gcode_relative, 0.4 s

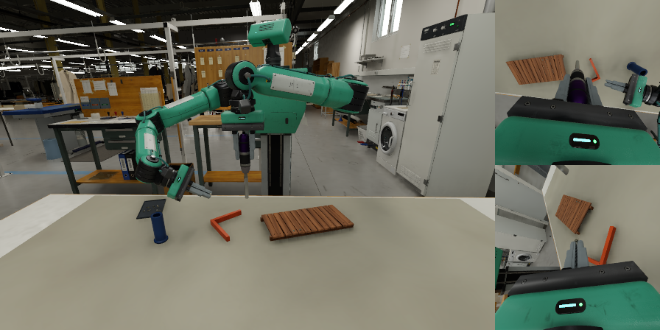R 618 -173 152, -21 85 -48, 74 -18 -64, 2. L 681 -23 315, 0 0 -100, 10 -100 0, 29. Base. Camera 1316 118 515, -92 -20 -33, -19 98 -4

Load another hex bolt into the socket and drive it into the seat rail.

T1 G91 G1 X42.3 Y67.4 Z-21.3 A16.7 B-25.7 C2.3 S2.8
T2 G91 G1 X0.6 Y0.1 Z-2.6 A0.0 B0.0 C0.0 S0.3
